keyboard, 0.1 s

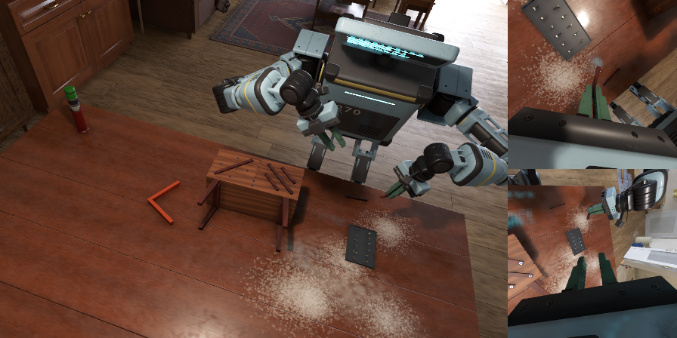R 300 667 748, 67 71 -21, 68 -70 -22, 24. L 547 882 758, -29 95 10, -37 -21 91, 5. Base. Camera 1019, 7 73 69, 100 -9 0

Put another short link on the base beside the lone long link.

L> a17 r16 i3 q5 j2 x4
